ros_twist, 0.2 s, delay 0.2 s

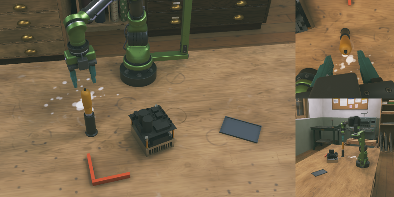R 338 -223 261, 0 2 -100, 25 -97 -2, 55. Camera 1372 -139 1070, -74 10 -66, 13 99 0

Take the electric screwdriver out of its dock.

twist: {linear: {x: 0.000, y: 0.000, z: 0.000}, angular: {x: 0.00, y: 0.00, z: 0.00}}
gripper: {position: 0.055}
